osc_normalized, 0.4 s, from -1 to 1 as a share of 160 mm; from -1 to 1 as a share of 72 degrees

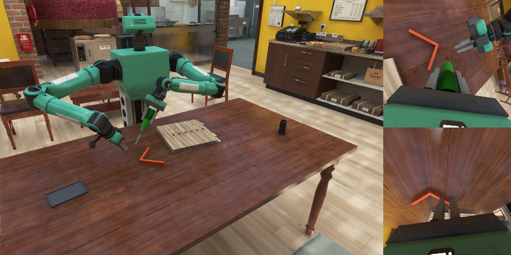R 512 -329 85, -9 51 -85, -97 -25 -4, 12. L 482 -178 189, 10 -58 -81, -53 -72 45, 37. Base. Camera 1598 -678 747, -73 51 -45, 57 82 1

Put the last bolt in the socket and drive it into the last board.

[0.057, -0.063, 0.164, -0.245, -0.098, 0.153, 0.78, -0.109, 0.487, 0.029, 0.093, 0.019, 0.001, 1.00, 0.000, 0.000, 0.000]
